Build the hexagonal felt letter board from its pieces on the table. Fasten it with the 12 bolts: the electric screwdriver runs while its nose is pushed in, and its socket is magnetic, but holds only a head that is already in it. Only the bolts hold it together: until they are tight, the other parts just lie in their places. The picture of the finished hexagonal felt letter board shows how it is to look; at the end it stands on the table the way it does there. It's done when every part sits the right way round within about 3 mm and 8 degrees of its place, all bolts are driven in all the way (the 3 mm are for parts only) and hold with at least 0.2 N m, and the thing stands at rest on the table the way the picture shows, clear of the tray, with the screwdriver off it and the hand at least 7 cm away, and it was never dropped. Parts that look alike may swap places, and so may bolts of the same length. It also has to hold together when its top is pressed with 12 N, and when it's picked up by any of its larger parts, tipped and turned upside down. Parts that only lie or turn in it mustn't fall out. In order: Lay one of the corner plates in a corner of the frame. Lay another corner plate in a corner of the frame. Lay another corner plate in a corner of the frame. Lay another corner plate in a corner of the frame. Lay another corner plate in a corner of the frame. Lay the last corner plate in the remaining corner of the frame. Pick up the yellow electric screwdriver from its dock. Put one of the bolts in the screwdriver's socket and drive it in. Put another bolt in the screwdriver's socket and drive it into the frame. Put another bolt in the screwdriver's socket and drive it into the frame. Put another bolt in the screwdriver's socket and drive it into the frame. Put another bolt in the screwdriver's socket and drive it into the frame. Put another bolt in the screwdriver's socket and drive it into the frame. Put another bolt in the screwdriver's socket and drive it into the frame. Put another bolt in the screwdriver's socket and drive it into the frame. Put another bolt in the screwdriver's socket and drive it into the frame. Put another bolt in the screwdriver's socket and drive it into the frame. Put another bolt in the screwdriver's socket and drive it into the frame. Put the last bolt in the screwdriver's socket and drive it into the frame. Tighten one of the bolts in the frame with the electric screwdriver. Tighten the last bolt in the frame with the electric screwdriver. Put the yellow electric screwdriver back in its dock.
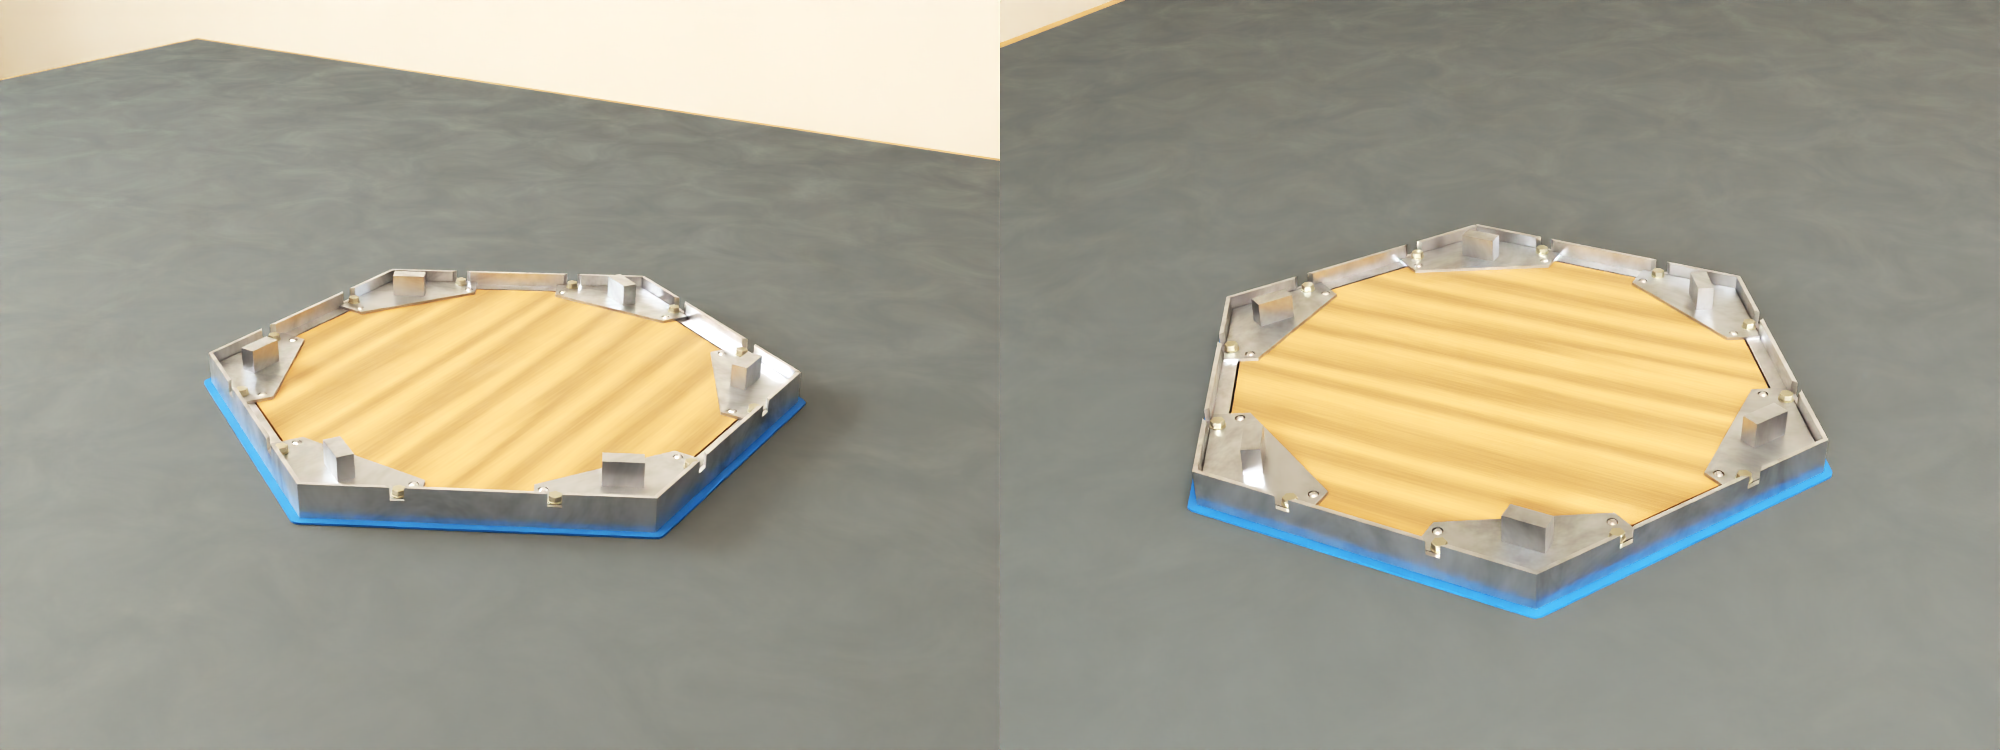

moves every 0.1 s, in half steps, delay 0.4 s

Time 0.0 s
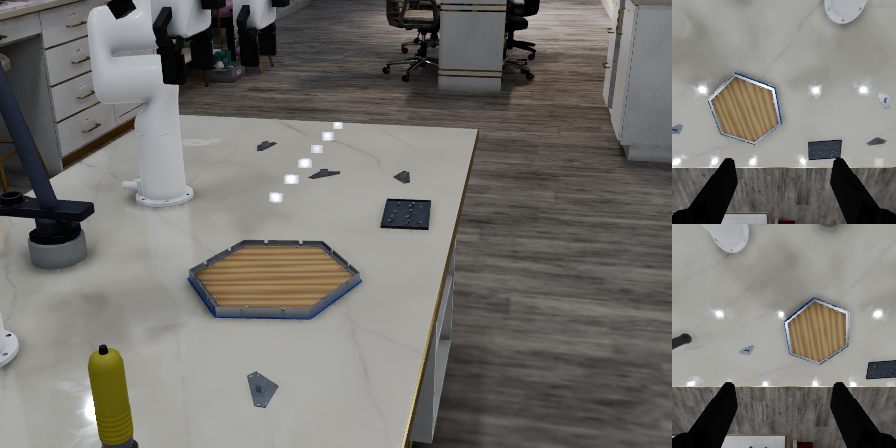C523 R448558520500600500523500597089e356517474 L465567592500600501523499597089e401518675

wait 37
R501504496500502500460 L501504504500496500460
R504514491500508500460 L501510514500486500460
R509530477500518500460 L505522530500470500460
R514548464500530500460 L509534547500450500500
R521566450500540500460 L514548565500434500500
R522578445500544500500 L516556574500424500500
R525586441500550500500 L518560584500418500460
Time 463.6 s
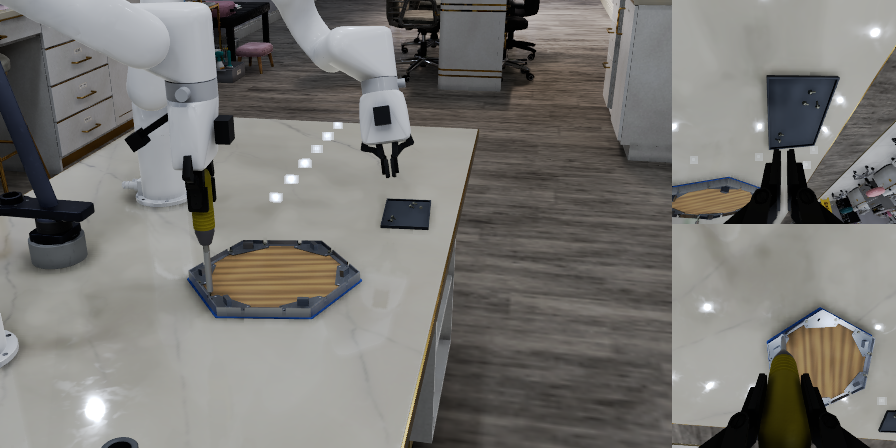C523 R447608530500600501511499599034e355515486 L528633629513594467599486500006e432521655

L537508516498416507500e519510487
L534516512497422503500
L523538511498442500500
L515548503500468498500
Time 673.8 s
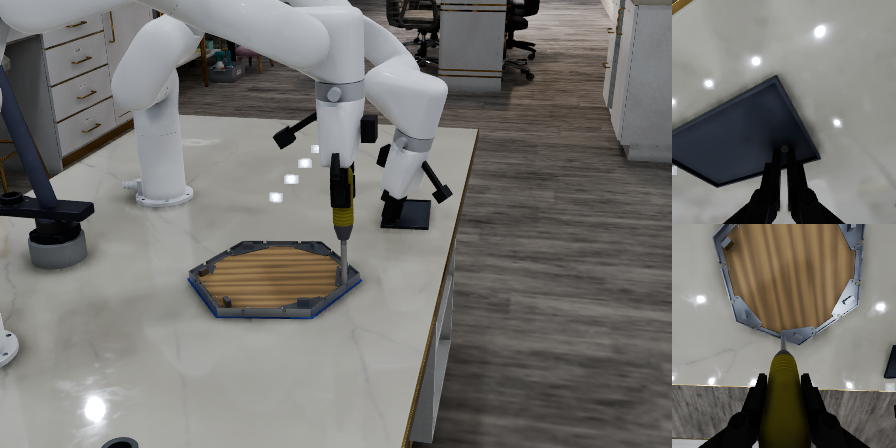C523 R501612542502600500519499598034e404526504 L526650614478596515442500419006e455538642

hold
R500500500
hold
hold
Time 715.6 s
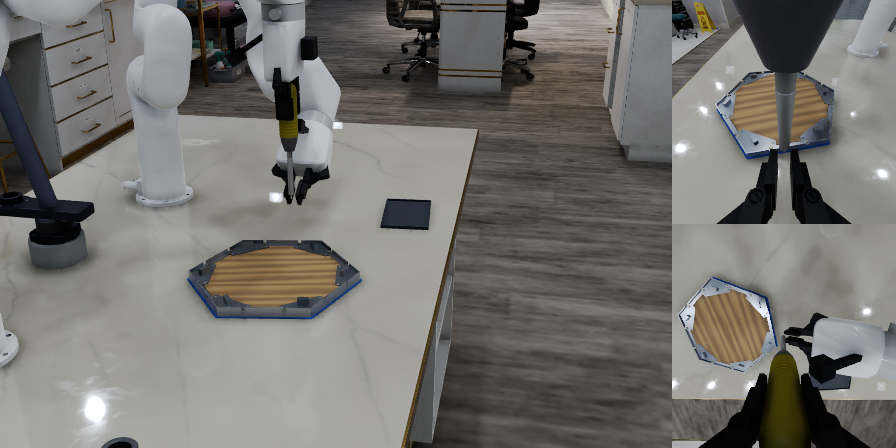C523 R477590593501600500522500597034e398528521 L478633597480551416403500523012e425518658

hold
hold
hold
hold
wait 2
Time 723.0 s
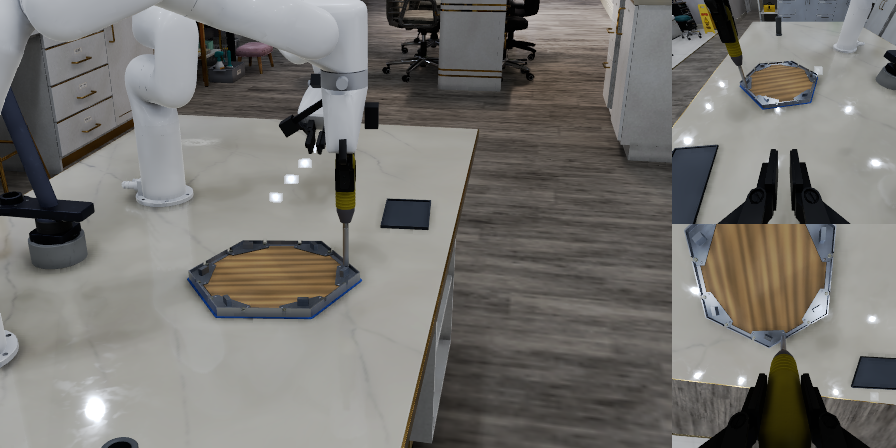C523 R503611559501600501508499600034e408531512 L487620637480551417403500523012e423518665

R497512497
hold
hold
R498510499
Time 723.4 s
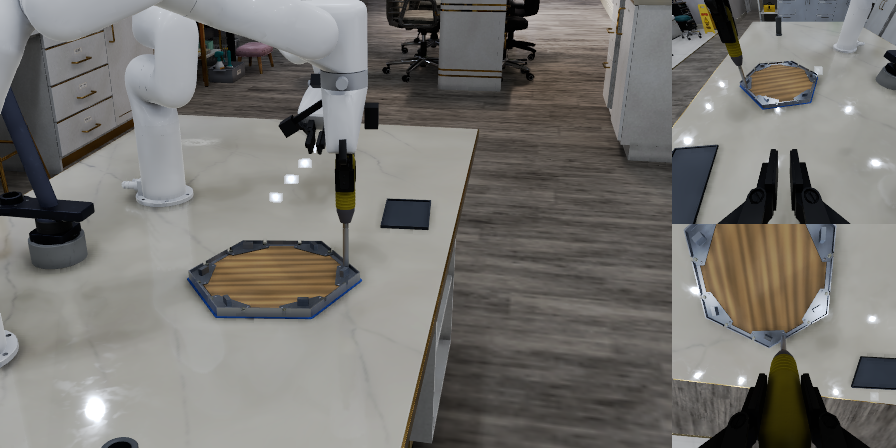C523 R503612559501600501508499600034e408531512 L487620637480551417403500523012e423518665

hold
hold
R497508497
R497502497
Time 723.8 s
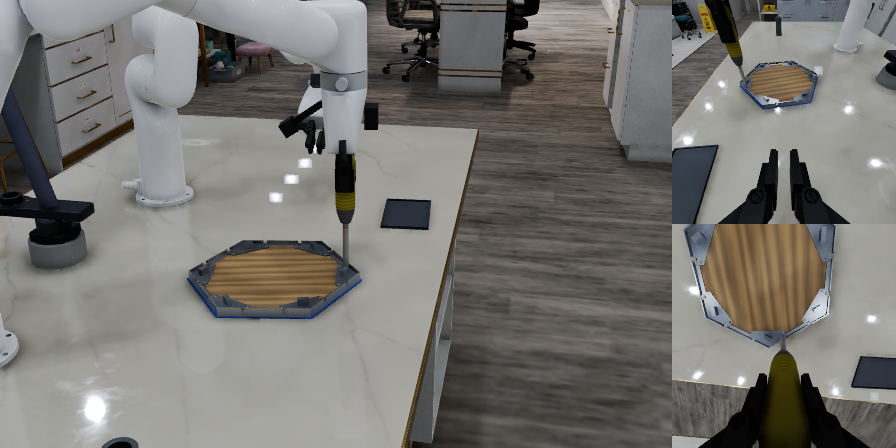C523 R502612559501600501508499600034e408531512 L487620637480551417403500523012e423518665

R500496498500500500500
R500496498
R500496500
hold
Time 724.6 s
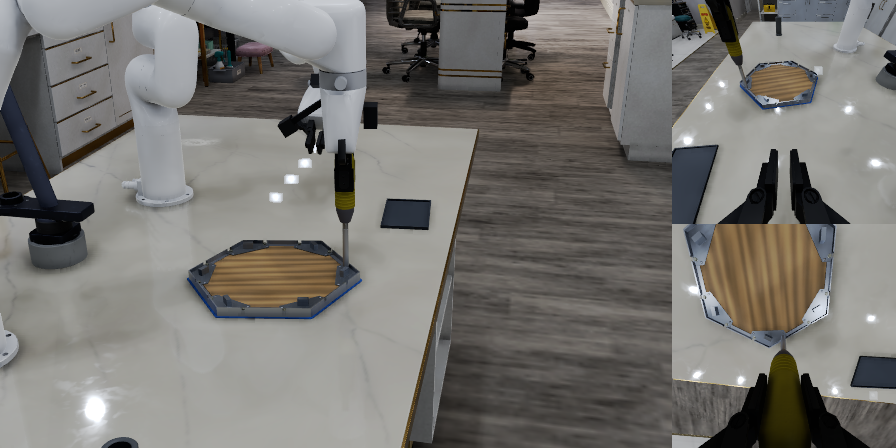C523 R502611559501600502508498600034e407531512 L487621637480551417403500523012e423518665

hold
hold
R500498500
R502502500
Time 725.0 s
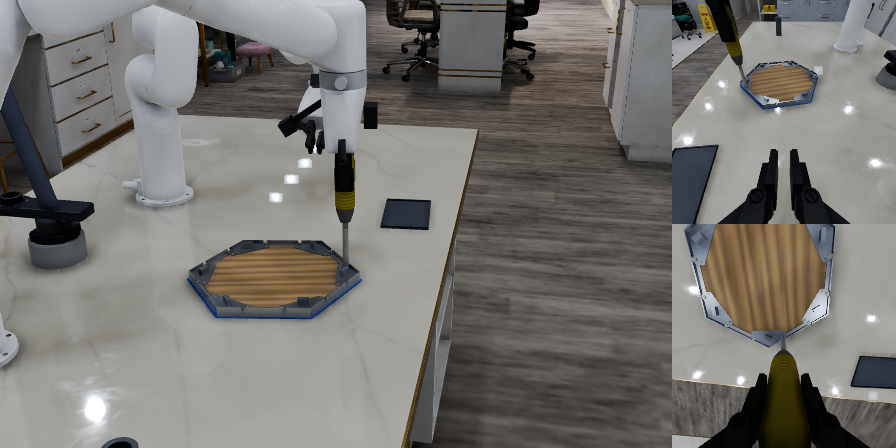C523 R502611559501600502508498600034e407531512 L487621637480551417403500523012e423518665

R502506500499500502500
R500510500
R498512500
R496512501
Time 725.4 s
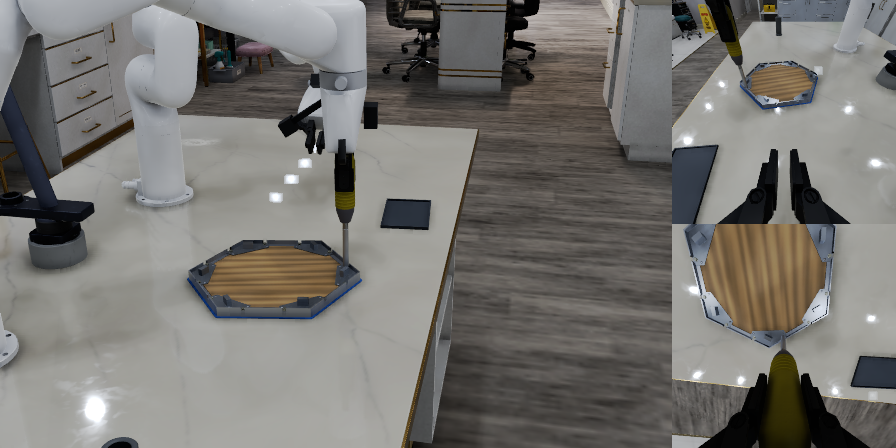C523 R502611559501600501508498600034e408531512 L487621637480551417403500523012e423518665

hold
hold
R498508499
R500504500
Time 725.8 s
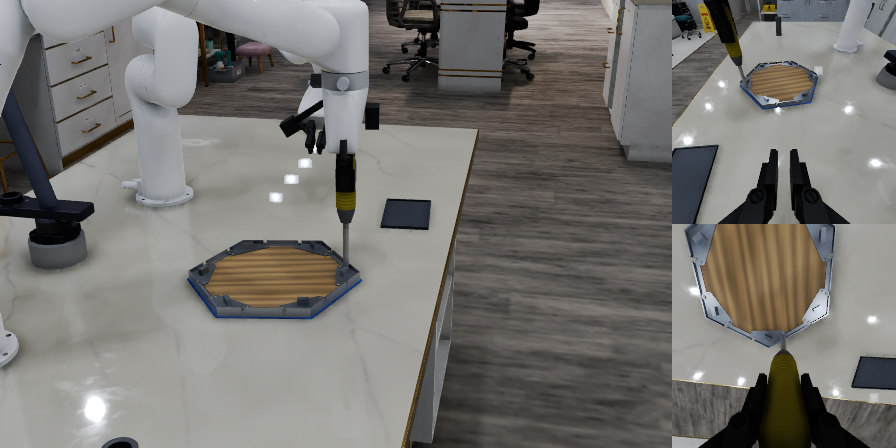C523 R503612559500600501508499600034e408531512 L487620637480551417403500523012e423518665

R500500500
R500498500
R498498499500500498500
hold
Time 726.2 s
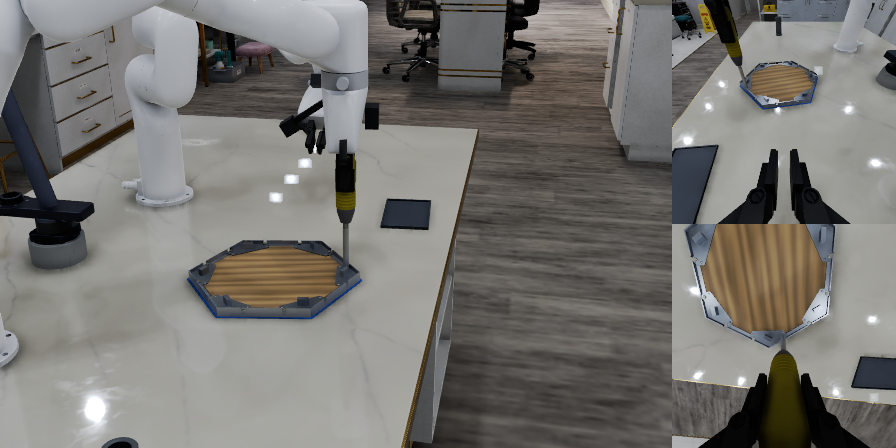C523 R503612559500600501508499600034e408531512 L487620637480551417403500523012e423518665

hold
hold
hold
hold
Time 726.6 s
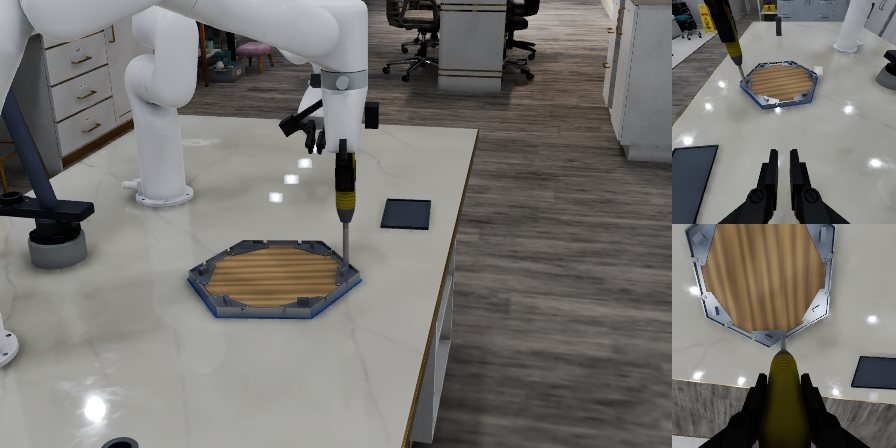C523 R502611559501600501508499600034e408531512 L487621637480551417403500523012e423518665

hold
hold
hold
hold
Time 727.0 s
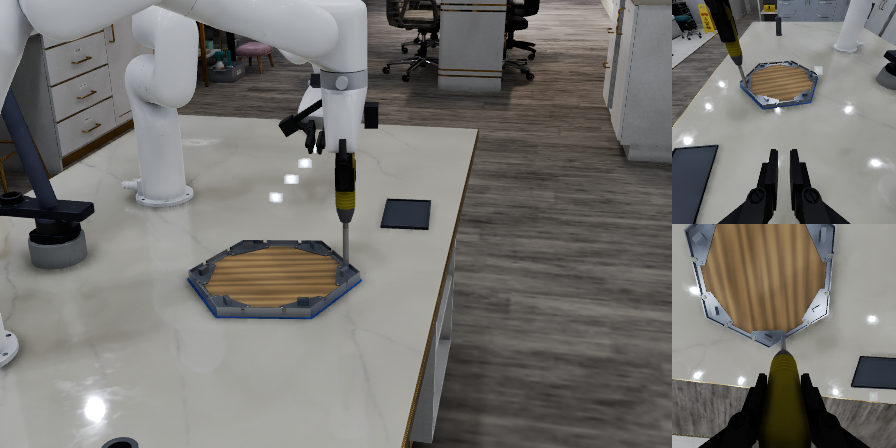C523 R503611559501600501508499600034e408531512 L487621637480551417403500523012e423518665

hold
hold
hold
hold
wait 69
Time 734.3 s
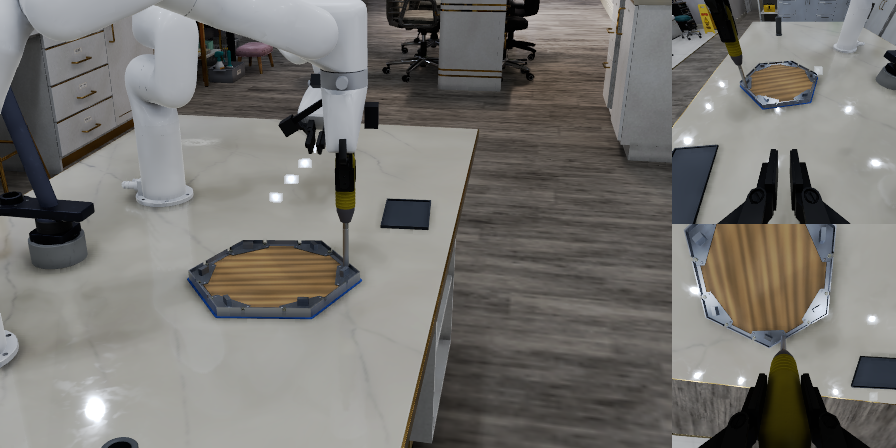C523 R503611559501600501508499600034e408531512 L487621637480551417403500523012e423518665

hold
R500500500
hold
hold
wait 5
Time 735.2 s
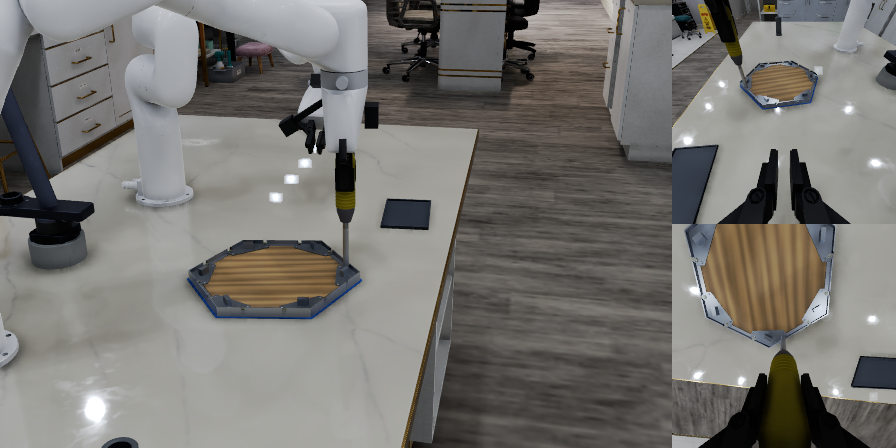C523 R503611559501600501508499600034e408531512 L487621637480551417403500523012e423518665

hold
hold
hold
hold
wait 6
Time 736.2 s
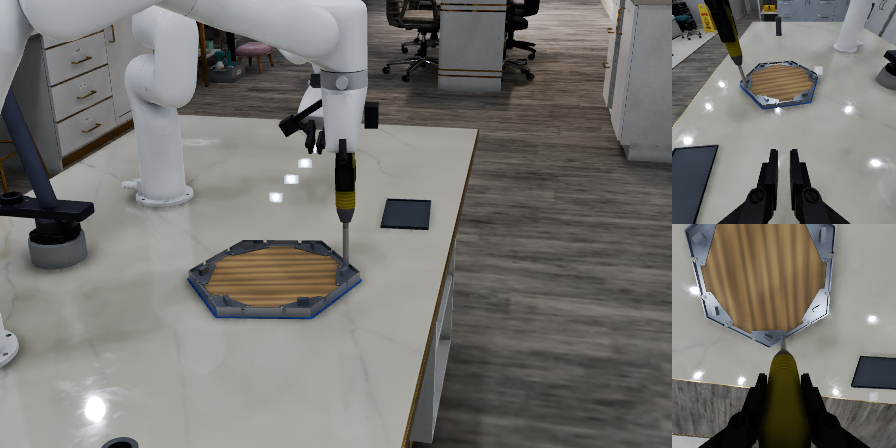C523 R503611559501600501508499600034e408531512 L487621637480551417403500523012e423518665

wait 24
R500502498
R498506500
R498508500
R498512500498500500500
R498514499
hold
hold
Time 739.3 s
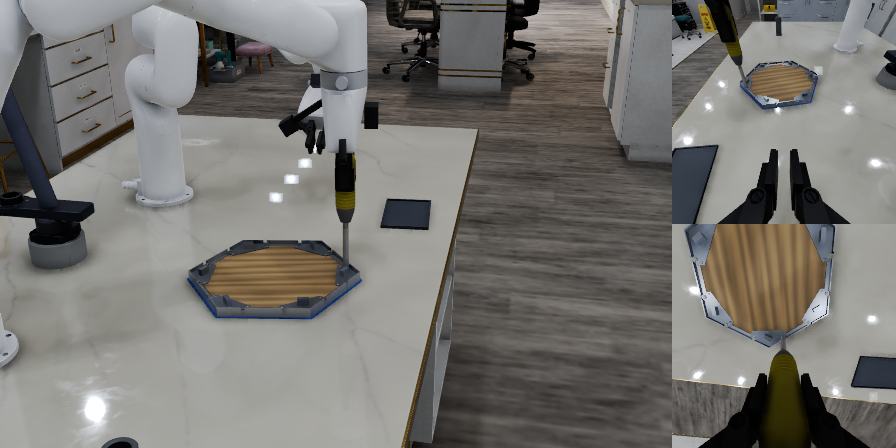C523 R502611559501600501508499600034e408531512 L487620637480551417403500523012e423518665

hold
hold
R500504498
R499500496
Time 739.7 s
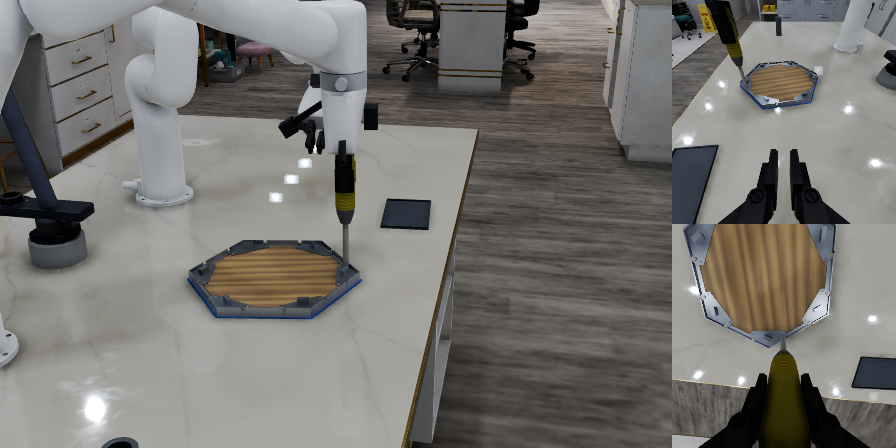C523 R502612559501600501508499600034e408531512 L487620637480551417403500523012e423518665

R499498496
R500498498
hold
R498498500
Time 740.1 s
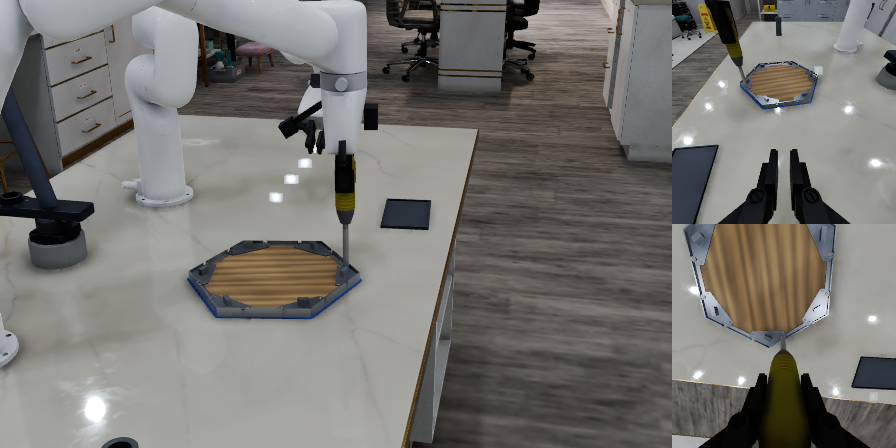C523 R502612559501600501508499600034e408531512 L487620637480551417403500523012e423518665

hold
hold
hold
hold
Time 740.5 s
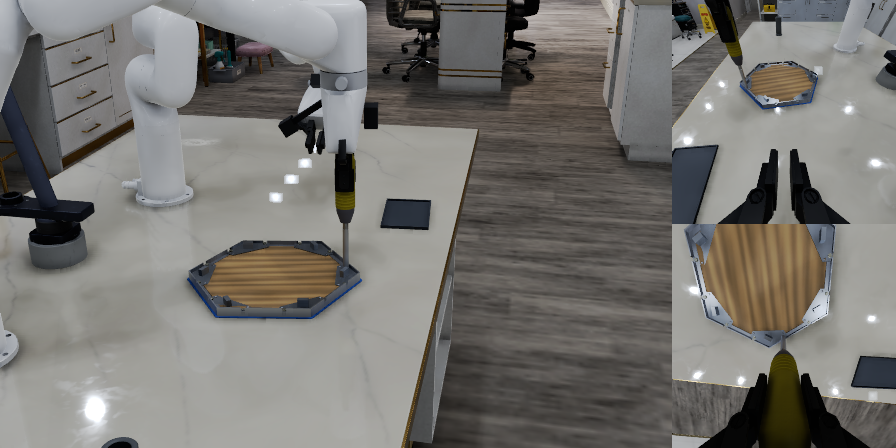C523 R502611559501600501508499600034e408531512 L487621637480551417403500523012e423518665

hold
hold
R500502498e498502509
R500504498
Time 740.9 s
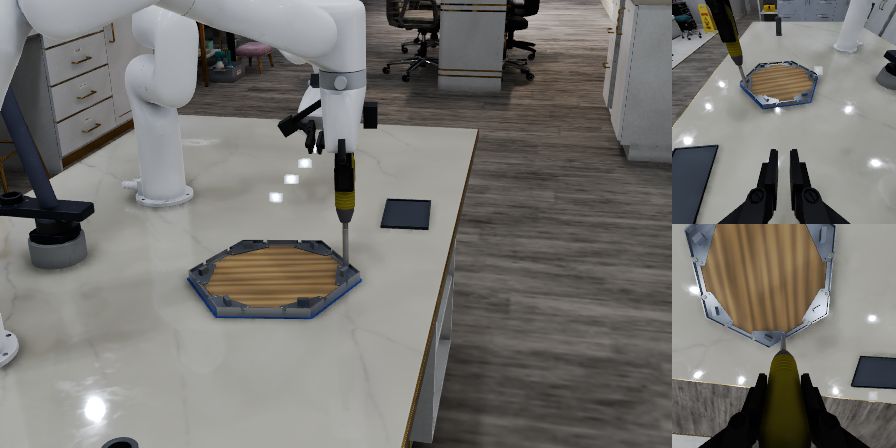C523 R502611559501600501508499600034e408531512 L487621637480551417403500523012e423518665

R500508498
R498512499
R498512499
hold
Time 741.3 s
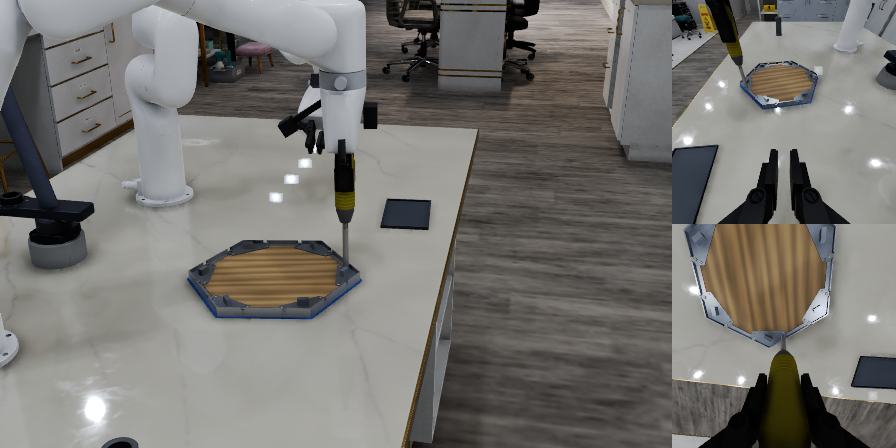C523 R502611559501600501508498600034e407531513 L487621637480551417403500523012e423518665

hold
R498508499
R498502499
R500496500
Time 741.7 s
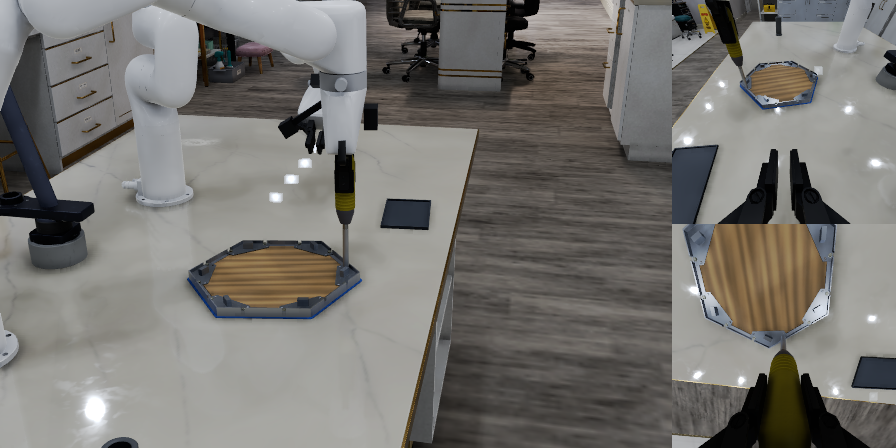C523 R502612559501600501508499600034e407531513 L487620637480551417403500523012e423518665

R500496500
hold
hold
hold
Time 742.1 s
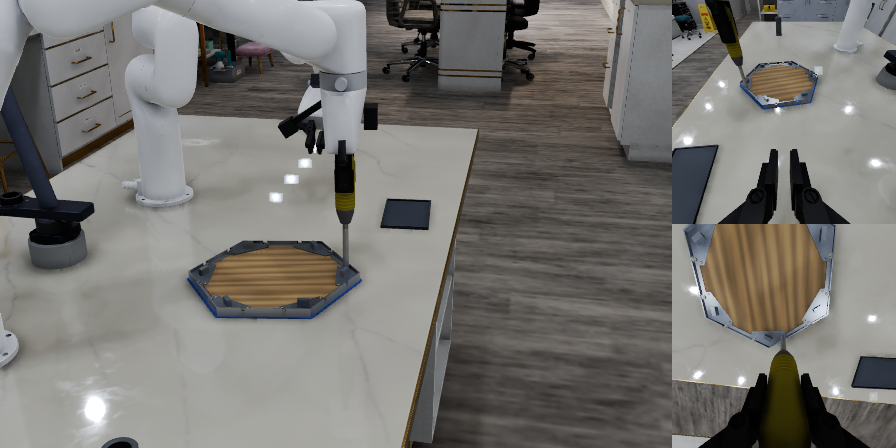C523 R502612559501600501508499600034e407531513 L487621637480551417403500523012e423518665

hold
hold
hold
hold
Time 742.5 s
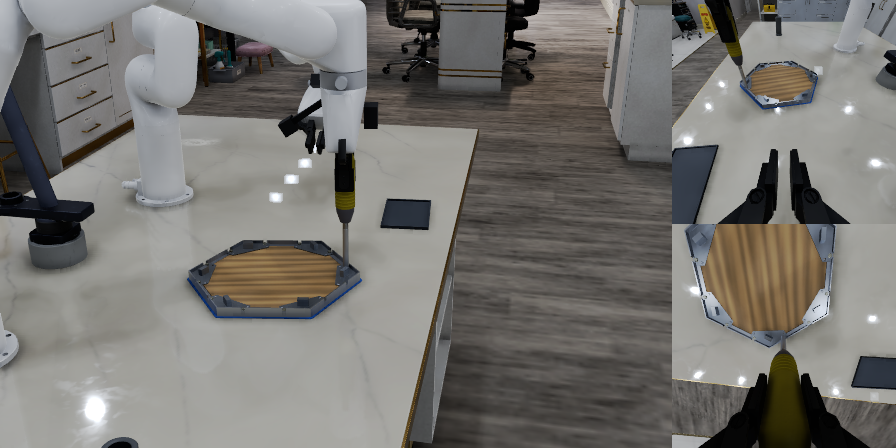C523 R502611559501600501508499600034e407531513 L487621637480551417403500523012e423518665

hold
R500496500500514500500
R500496500500554500500
R500496500500590500500
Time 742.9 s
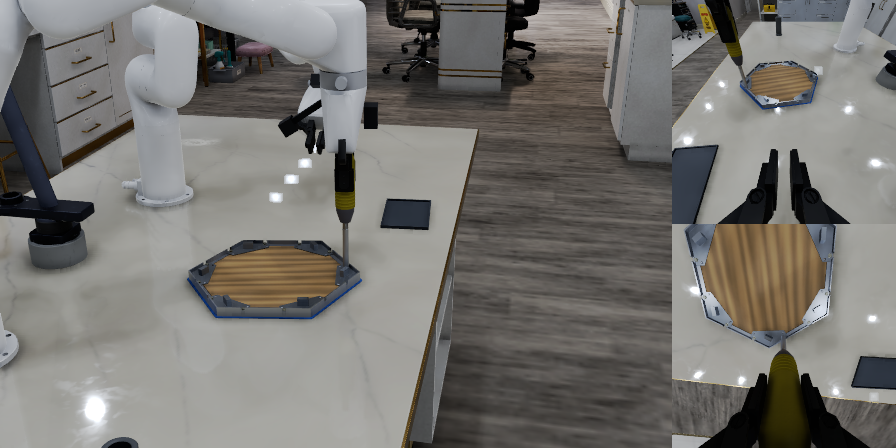C523 R502611559501600501508499600034e407531513 L487621637480551417403500523012e423518665

R500496500498606500500
R500496500500610500500
R500496500500610500500
R500498500500610500500
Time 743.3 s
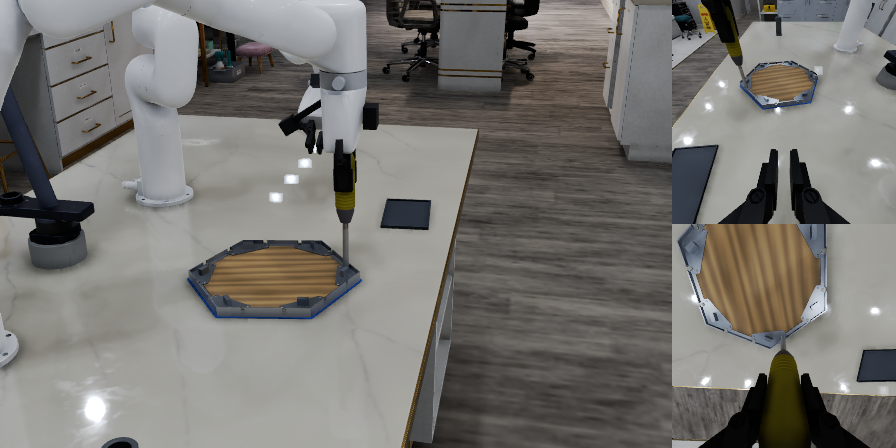C523 R502611559501600501525499597034e407531513 L487621637480551417403500523012e423518665

R500498502500608500500e493504520
R499498502500606500500
R498498500500610498500
R498498500500610498500
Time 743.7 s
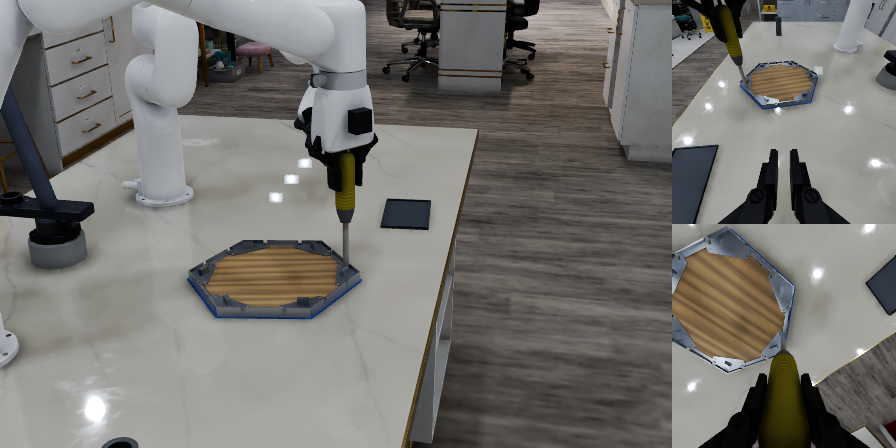C523 R503611559501600500591499541034e406531516 L487621637480551417403500523012e423518665

R500496500500608500500
R502496500500606500500
R500496500500608500500
R500496500500606500500e492506518
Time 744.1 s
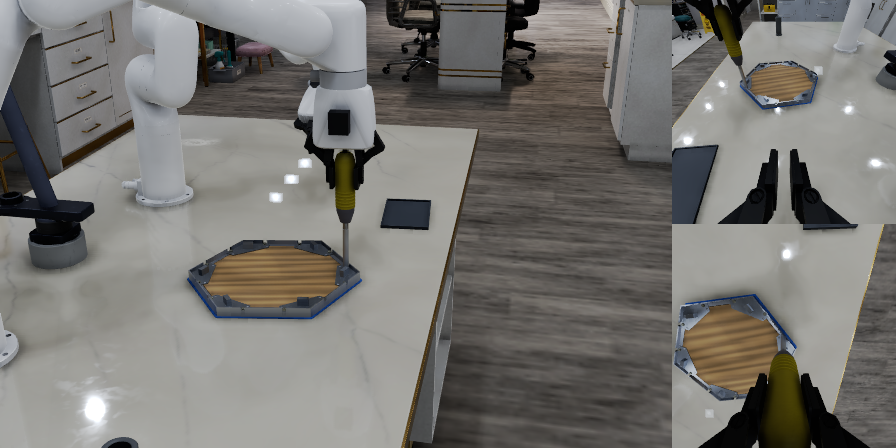C523 R503611559501600498596498472034e405532519 L487621637480551417403500523012e423518665

R500498500500608500500
R499498502500610498500
R499498502498610499500
R500498500500608500500
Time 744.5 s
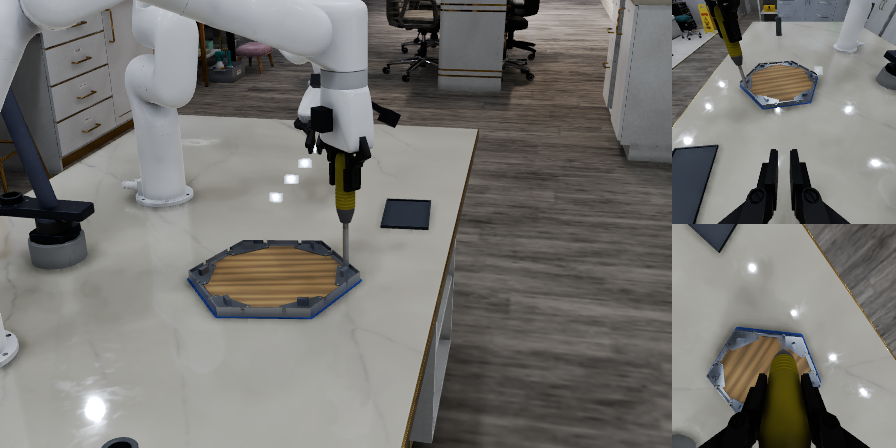C523 R503611558499600498538499408034e404533523 L487621637480551417403500523012e423518665

R502498500500610500500
R500498500500608500500e493508520
R500498502500606498500
R500498500500606500500
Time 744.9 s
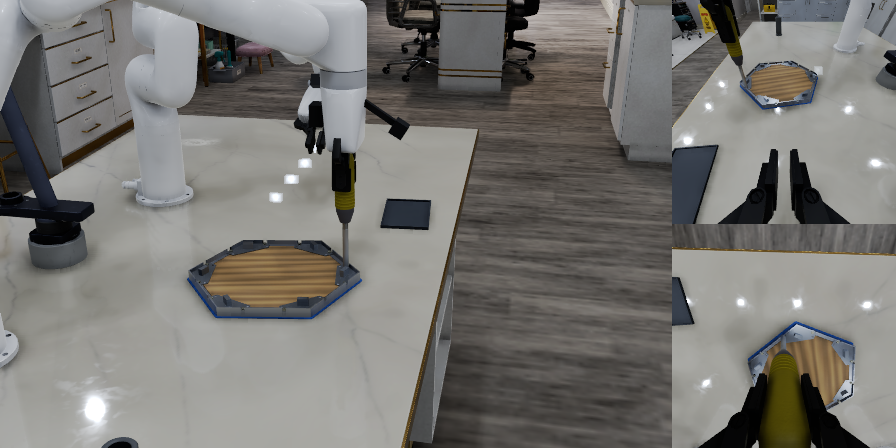C523 R503611558499600498459498409034e403534526 L487621637480551417403500523012e423518665

R500498502500606500500
R500498502500606500500
R500498502500610500500
R502498500500594500500
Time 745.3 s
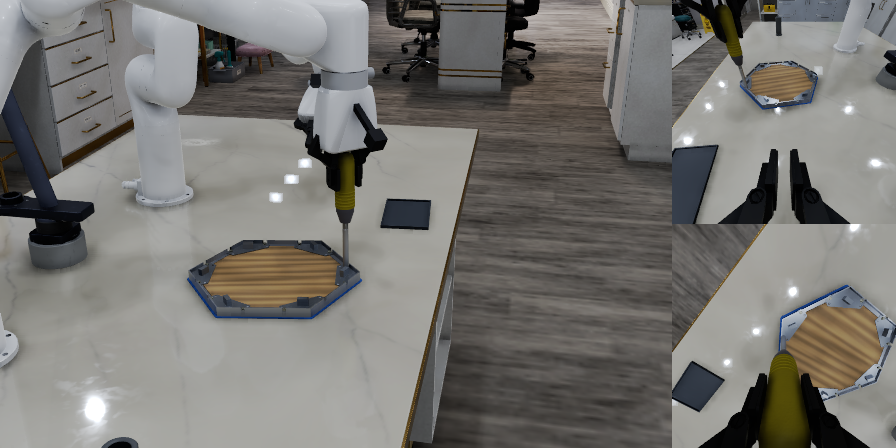C523 R502611558498600500406499466034e401536530 L487621637480551417403500523012e423518665

R502500500500552500500
R500504500500518500500
R500514500e498506509
R500518500
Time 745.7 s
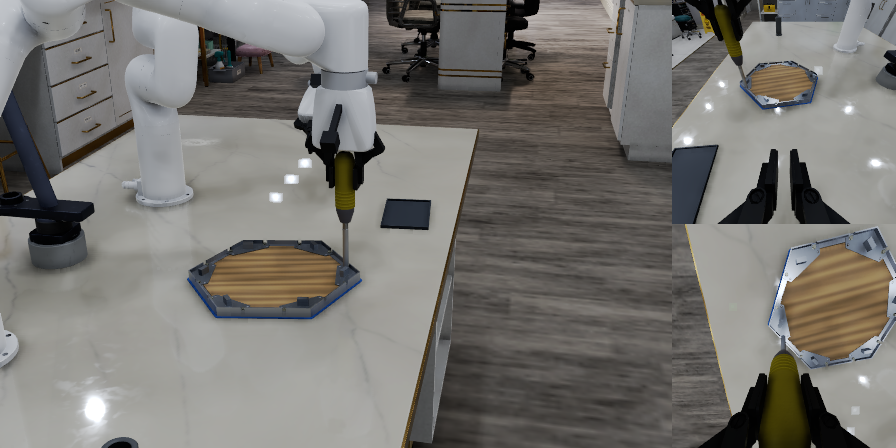C523 R502611558499600501410499544034e400537533 L487621637480551417403500523012e423518665

R498506500
R500494500
hold
R500498500
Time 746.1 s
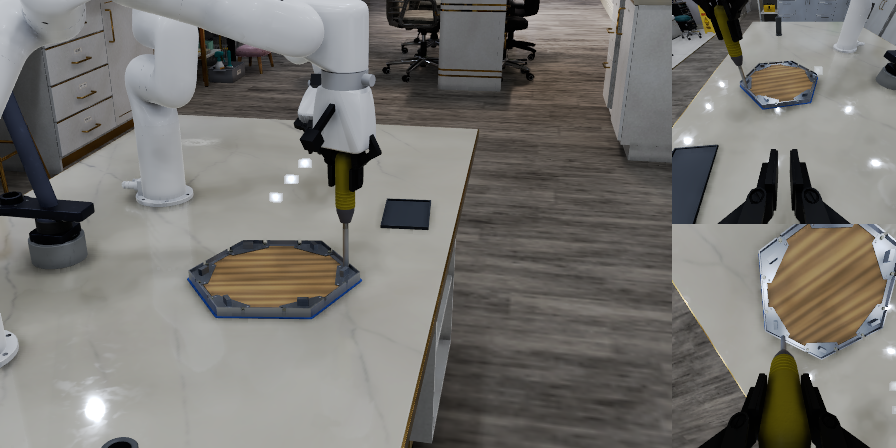C523 R502612558499600501418498557034e400538534 L487620637480551417403500523012e423518665

hold
hold
hold
hold
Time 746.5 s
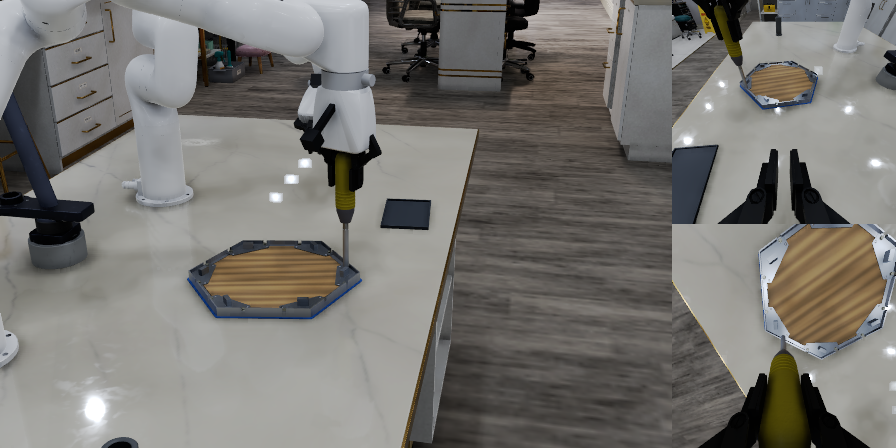C523 R502612559499600501418499557034e400538534 L487621637480551417403500523012e423518665

hold
hold
hold
hold
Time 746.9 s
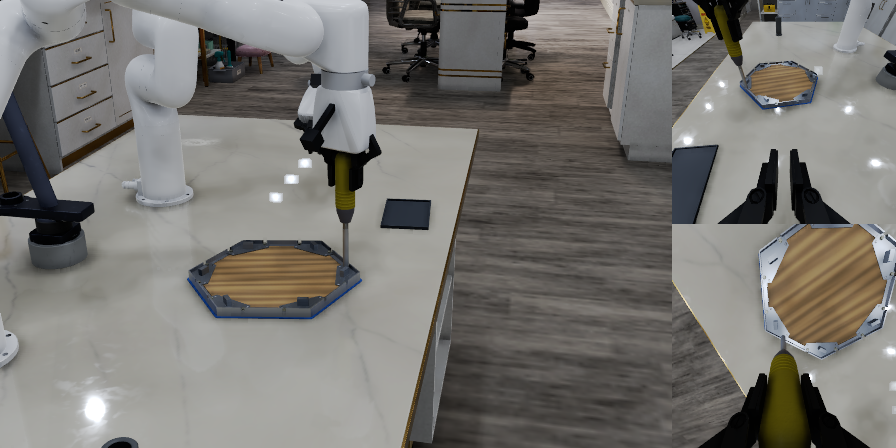C523 R502611559499600501418499557034e400538534 L487621637480551417403500523012e423518665

hold
hold
hold
hold
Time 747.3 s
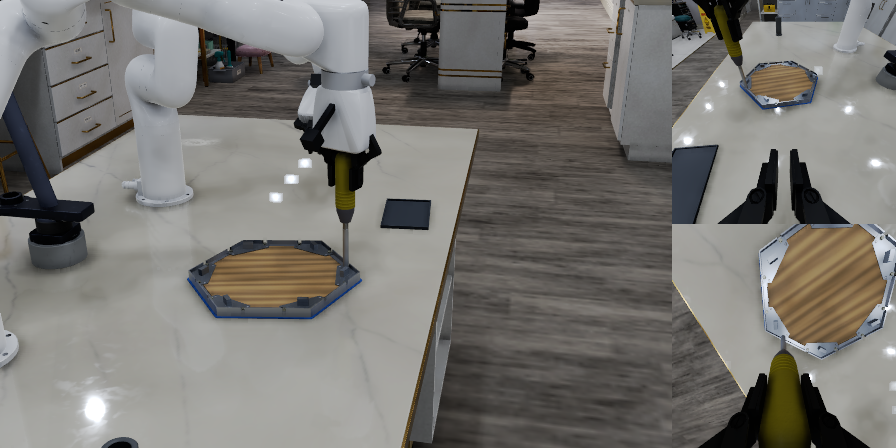C523 R502611559499600501418499557034e400538534 L487621637480551417403500523012e423518665

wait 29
R500498500 L501500494502500500495
R500492500 L499502480504500499500
R500486500500496500500 L494504458510502498500
R500474500500490500500 L489508437514502497500
R500462500500476500500 L488510416519502493500
R500456498500458500500 L486516400523502492500
R497452495500440500500 L485516388525504492500
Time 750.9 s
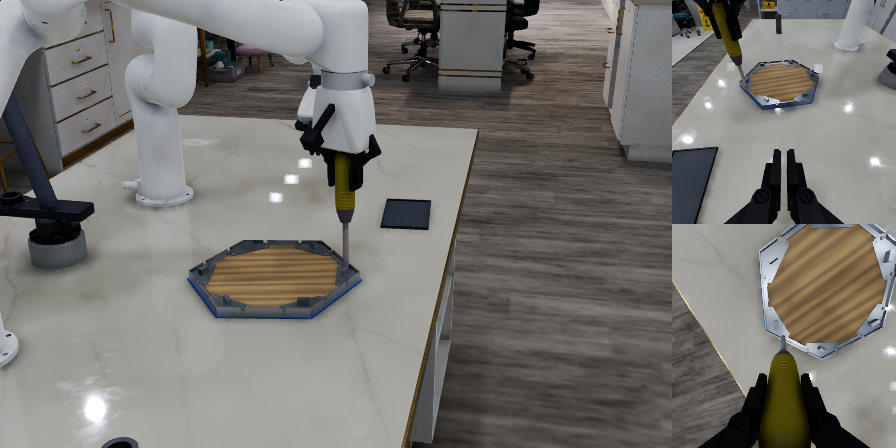C523 R502611558499600501417499556034e400538534 L487621634480553418403500523003e422518664

R490448486500428500500 L483518389525502494500
R480460470500422500500 L485514395525502492500
R469476458500420500500 L485510397523504492500
R464486447500418500500 L486510399523504492500
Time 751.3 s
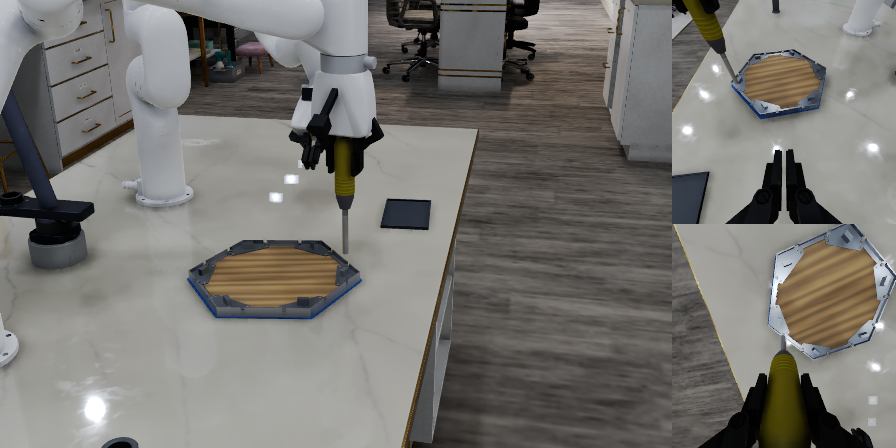C523 R502604558499600501406499535034e400536532 L484623615481565427403501526004e415516655

R460488446500418500500 L488514398523502492500
R458486446500418500500e459462448 L485524397519502493500
R458486444500418500500 L483538403513502495500
R460486446500418500500 L483544422507500496500e574516507
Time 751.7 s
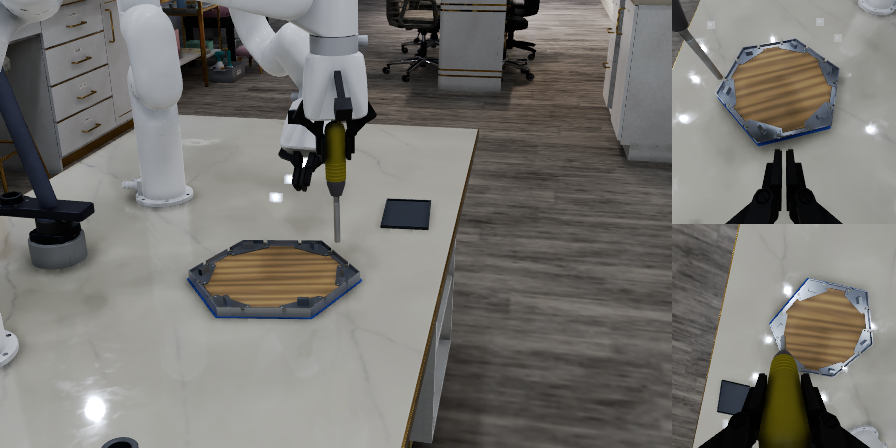C523 R498597551499600500402499479034e396529525 L481626593482578439404500529004e410515648

R464482447500418500500 L483544438503500497500
R467482450500420500500 L491534461
R464482447500418500500 L491526473
R464482447500420500500 L499514488
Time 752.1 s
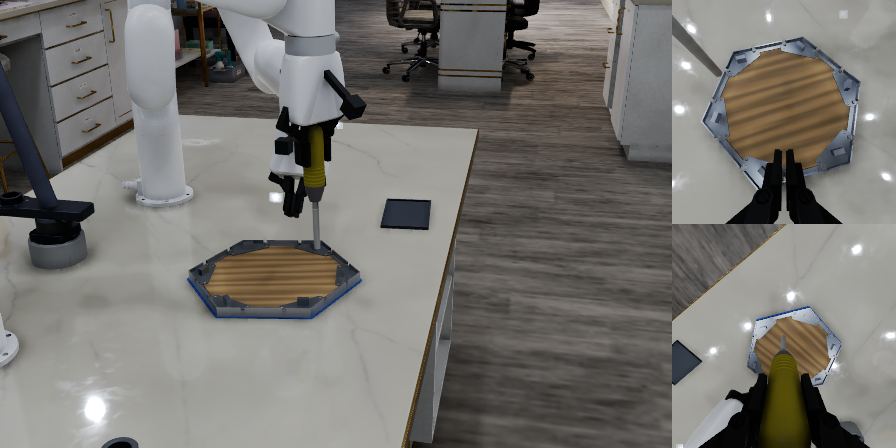C523 R488594538500600500438500421034e386519510 L477634570483585451405499531004e422517647

R463484449498420500500
R464488447498420500500 L500500498500500500500
R464486447500420500500
R463486449500420500500e466502436
